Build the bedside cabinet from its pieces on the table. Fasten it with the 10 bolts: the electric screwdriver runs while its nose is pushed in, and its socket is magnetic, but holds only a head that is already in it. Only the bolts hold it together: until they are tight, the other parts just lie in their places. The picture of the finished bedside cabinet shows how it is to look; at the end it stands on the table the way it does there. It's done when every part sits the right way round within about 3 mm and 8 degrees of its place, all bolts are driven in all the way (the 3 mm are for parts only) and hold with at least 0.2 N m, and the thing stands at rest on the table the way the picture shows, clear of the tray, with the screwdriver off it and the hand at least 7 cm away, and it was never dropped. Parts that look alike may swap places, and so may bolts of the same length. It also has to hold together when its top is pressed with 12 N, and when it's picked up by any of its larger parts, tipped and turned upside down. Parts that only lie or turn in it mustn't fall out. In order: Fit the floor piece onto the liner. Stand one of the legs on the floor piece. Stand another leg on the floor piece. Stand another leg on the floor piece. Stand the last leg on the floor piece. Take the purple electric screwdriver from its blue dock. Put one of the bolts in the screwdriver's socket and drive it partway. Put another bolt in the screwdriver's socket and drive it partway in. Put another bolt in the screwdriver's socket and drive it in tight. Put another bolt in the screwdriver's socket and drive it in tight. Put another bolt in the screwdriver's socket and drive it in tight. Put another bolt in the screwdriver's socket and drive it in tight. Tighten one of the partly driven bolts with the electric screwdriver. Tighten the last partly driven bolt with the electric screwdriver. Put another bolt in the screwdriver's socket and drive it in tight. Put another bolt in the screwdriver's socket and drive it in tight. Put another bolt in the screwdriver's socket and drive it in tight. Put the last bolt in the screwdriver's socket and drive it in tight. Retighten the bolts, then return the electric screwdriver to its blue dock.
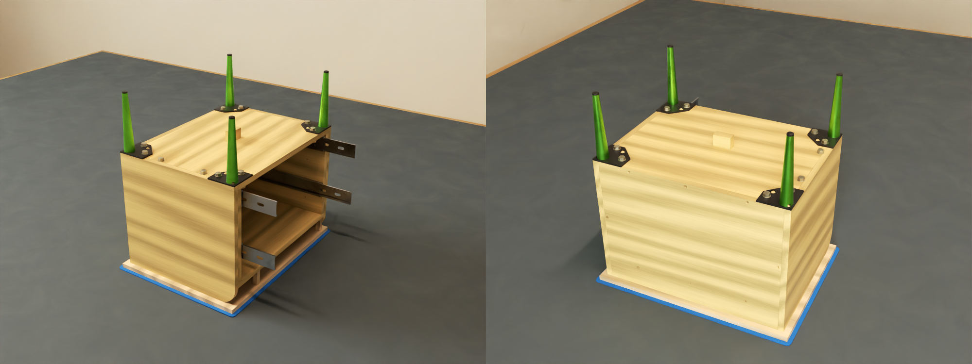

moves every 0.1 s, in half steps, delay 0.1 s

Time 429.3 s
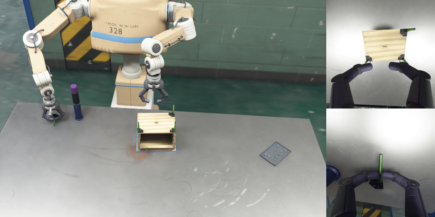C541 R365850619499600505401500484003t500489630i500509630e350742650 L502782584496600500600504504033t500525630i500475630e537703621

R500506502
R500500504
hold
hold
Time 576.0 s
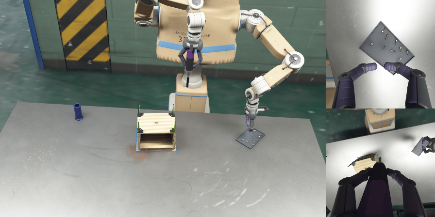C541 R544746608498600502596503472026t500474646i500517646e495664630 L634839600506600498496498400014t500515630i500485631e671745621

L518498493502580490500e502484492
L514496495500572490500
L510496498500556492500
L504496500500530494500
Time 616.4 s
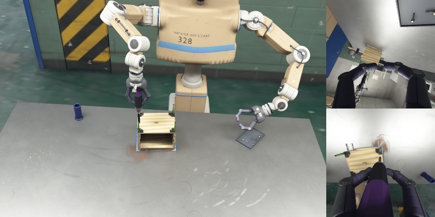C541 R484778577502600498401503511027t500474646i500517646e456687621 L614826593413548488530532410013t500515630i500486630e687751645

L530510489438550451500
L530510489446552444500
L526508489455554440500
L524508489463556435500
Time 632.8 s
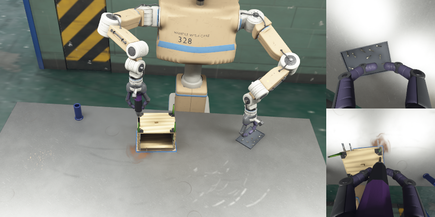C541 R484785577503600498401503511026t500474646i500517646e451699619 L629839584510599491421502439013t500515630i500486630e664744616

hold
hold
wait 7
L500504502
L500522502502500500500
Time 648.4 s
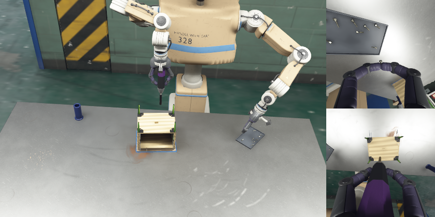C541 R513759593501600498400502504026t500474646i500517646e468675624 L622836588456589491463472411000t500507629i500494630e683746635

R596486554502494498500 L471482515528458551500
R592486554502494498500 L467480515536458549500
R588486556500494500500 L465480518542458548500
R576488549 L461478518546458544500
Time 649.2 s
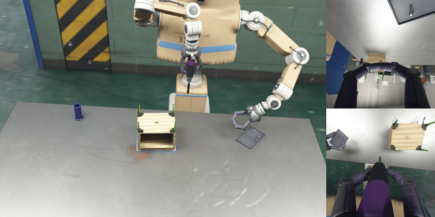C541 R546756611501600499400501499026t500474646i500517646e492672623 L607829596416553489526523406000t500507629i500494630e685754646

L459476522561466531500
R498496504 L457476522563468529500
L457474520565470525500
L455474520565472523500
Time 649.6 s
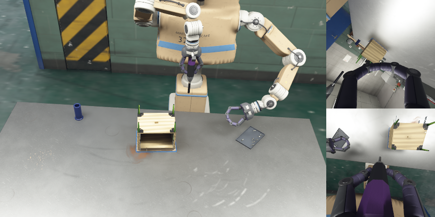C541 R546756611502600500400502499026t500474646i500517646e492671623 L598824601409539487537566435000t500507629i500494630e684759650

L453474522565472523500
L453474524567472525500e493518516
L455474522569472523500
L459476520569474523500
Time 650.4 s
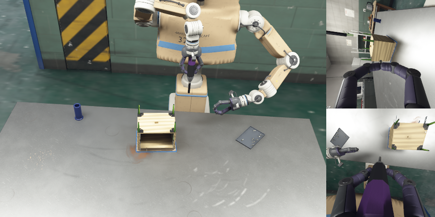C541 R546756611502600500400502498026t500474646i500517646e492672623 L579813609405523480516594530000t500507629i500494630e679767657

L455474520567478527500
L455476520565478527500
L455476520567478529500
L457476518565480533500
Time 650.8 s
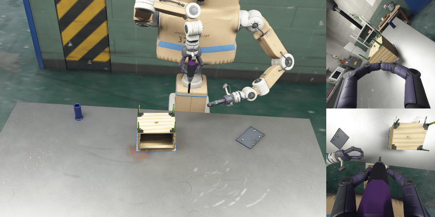C541 R546756611502600500400502498026t500474646i500517646e492672623 L570807612405516475492569572000t500507629i500494630e675773663

L459476518564480535500
L461478520557482534500
L467482515545484530500
L466486511535486525500
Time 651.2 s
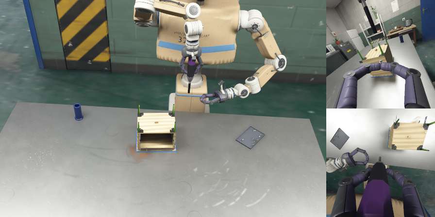C541 R546756611502600500400502498026t500474646i500517646e492672623 L562801614406507466469527591000t500507629i500494630e668779671

L460484506531488521500
L448482496521492515500
L435480483510496508500
L439474479
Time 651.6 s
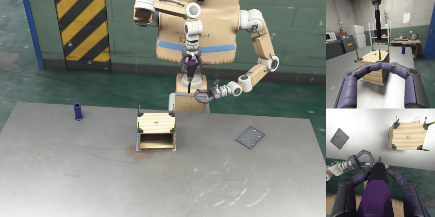C541 R546756612502600500400502498026t500474646i500517646e492672623 L554798614409500460460501591000t500507629i500494630e660784676

L457468486
L478472493
L492484500
hold
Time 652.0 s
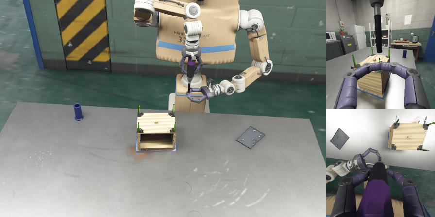C541 R546756611502600500400502498026t500474646i500517646e492672623 L545793610409500459459499591000t500507629i500494630e653787673

hold
hold
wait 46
L498496502500502500500
L500492500500506500500
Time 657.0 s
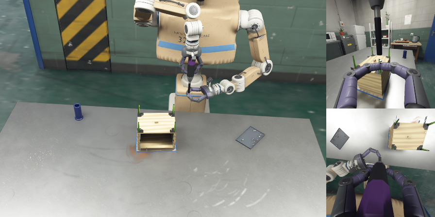C541 R546756611502600500400502498026t500474646i500517646e492672623 L545792610409500459459499591000t500507629i500494630e653787673

L502488500500510500500
L502486500500508500500
L500486502500506500500
L500488502
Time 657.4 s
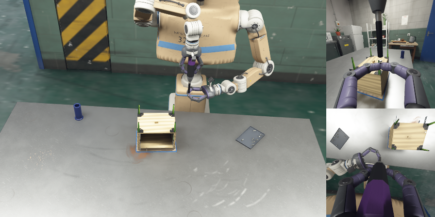C541 R546756611502600500400502498026t500474646i500517646e492672623 L545791610407500464464499593000t500507629i500494630e654786670

L500490502
hold
L498496502500498500500
L498496502
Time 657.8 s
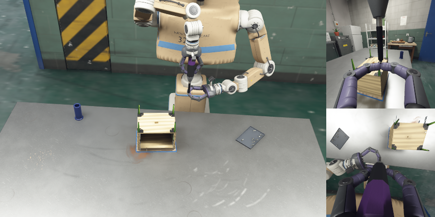C541 R546756611502600500400502498026t500474646i500517646e492672623 L545789610406500465465499594000t500507629i500494630e655786669

L498496502500498500500
L498496502500498500500
L498496502500496500500
hold
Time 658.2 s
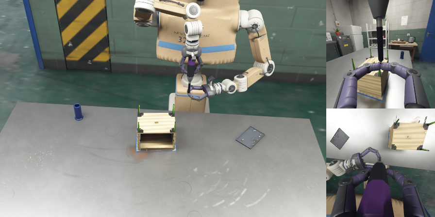C541 R546756611502600500400502498026t500474646i500517646e492672623 L545789610407500464464499593000t500507629i500494630e655786670

L498496504
L498496504498498500500
L498496502
L498496502500498500500
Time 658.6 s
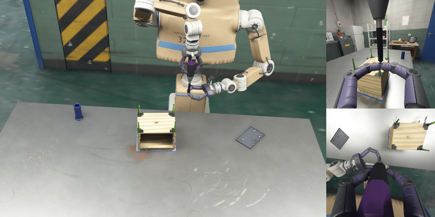C541 R546756611502600500400502498026t500474646i500517646e492672623 L545789610408500462462499592000t500507629i500494630e654786671

L498496502500498500500
L498496502500496500500
L498496502
hold
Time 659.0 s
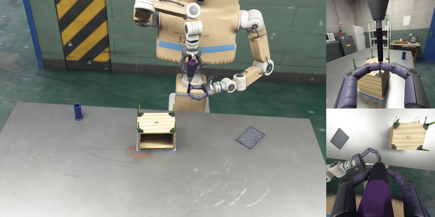C541 R546756611502600500400502498026t500474646i500517646e492672623 L545788610408500460460499592000t500507629i500494630e654787672

L498496502500498500500
hold
Rt500527489 L498496502500498500500
L500496502500498500500
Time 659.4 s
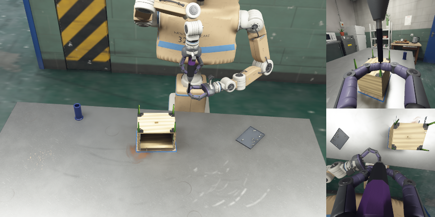C541 R546756611502600499400502498026t500475646i500517646e492671623 L545788610409500459459499591000t500507629i500494630e654787673

L500496502500496500500
L498498502
hold
L498498504500498500500
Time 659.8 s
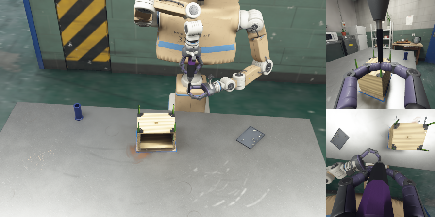C541 R546756611502600499400502498026t500474646i500517646e492671623 L545788610410500457457499590000t500507629i500494630e653787674

hold
L498496502500498500500
L498498502
L498502502498504500500
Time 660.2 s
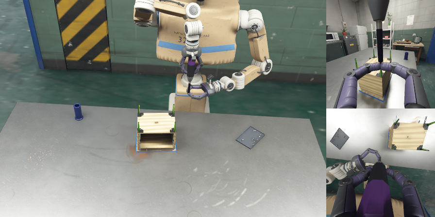C541 R546756611502600500400502498026t500474646i500517646e492672623 L545788610410500456456499590000t500507629i500494630e653787675

L500510502498508498500
L500522502500506498500
L500524502502504500500
L498514502t500498499
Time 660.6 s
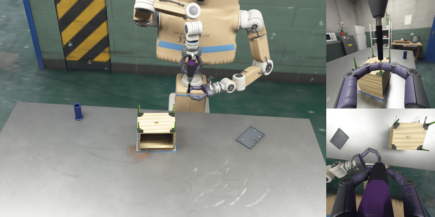C541 R546756611502600500400502498026t500474646i500517646e492672623 L545791610409500459459500591000t500507629i500495630e653787673

L498504502
hold
hold
Lt500498499e469510529
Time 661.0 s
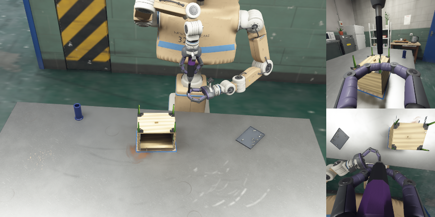C541 R546756611502600500400502498026t500474646i500517646e492672623 L545793610408500460460499592000t500507629i500495630e653787672

hold
hold
hold
hold
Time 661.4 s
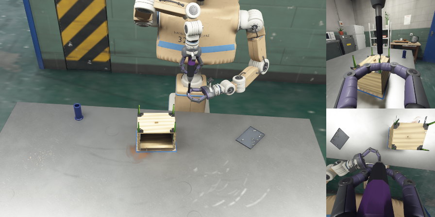C541 R546756612502600499400502498026t500474646i500517646e492672623 L545793610408500460460499592000t500507629i500495630e649788676

hold
hold
hold
hold
hold
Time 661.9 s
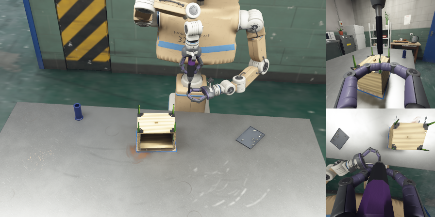C541 R546756611502600500400502498026t500474646i500517646e492672623 L545793610408500460460499592000t500507629i500495630e649788676

hold
hold
hold
hold
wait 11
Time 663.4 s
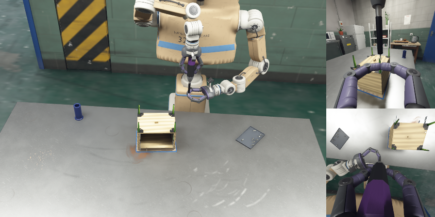C541 R546756611502600500400502498026t500474646i500517646e492672623 L545793610408500460460499592000t500507629i500495630e649788676

hold
hold
hold
hold
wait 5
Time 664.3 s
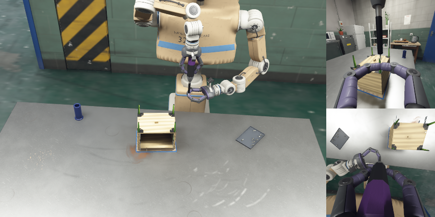C541 R546756611502600500400502498026t500474646i500517646e492672623 L545793610408500460460499592000t500507629i500495630e649788676

hold
hold
hold
hold
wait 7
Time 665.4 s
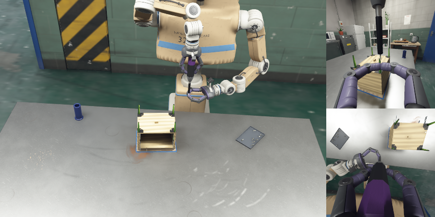C541 R546756611502600500400502498026t500474646i500517646e492672623 L545793610408500460460499592000t500507629i500495630e649788676

hold
hold
hold
hold
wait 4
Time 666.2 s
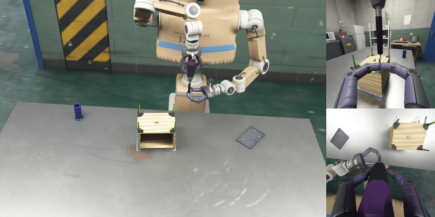C541 R546756611502600500400502498026t500474646i500517646e492672623 L545793610408500460460499592000t500507629i500495630e649788676

hold
hold
hold
hold
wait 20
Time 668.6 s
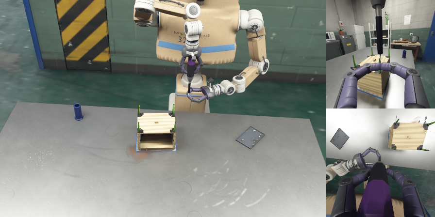C541 R546756611502600500400502498026t500474646i500517646e492672623 L545793610408500460460499592000t500507629i500495630e649788676

hold
hold
hold
hold
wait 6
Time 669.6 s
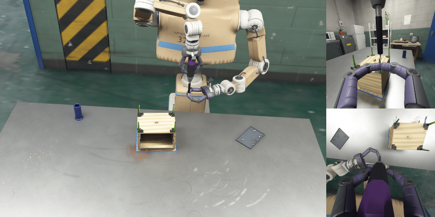C541 R546756611502600500400502498026t500474646i500517646e492672623 L545793610408500460460499592000t500507629i500495630e649788676

hold
hold
hold
hold
hold
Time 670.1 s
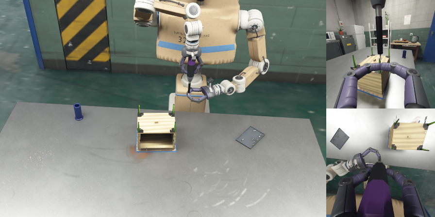C541 R546756611502600500400502498026t500474646i500517646e492672623 L545793610408500460460499592000t500507629i500495630e649788676

hold
hold
hold
hold
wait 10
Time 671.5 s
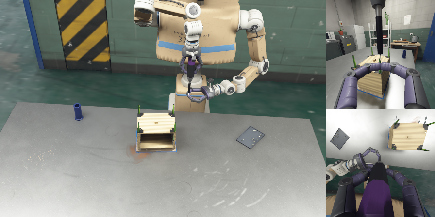C541 R546756611502600500400502498026t500474646i500517646e492672623 L545793610408500460460499592000t500507629i500495630e649788676

hold
hold
hold
hold
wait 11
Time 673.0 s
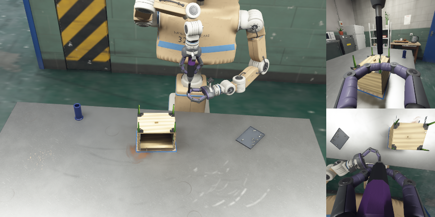C541 R546756611502600500400502498026t500474646i500517646e492672623 L545793610408500460460499592000t500507629i500495630e649788676

hold
hold
hold
hold
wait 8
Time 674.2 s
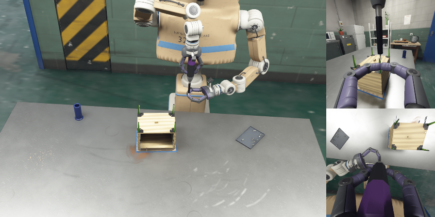C541 R546756611502600500400502498026t500474646i500517646e492672623 L545793610408500460460499592000t500507629i500495630e649788676

hold
R494494500 L506500506
R482488497 L527502515t500499500i500500499
R462488492 L551508522t500504501i500496501
R437496483 L573514523t500505501i500494501
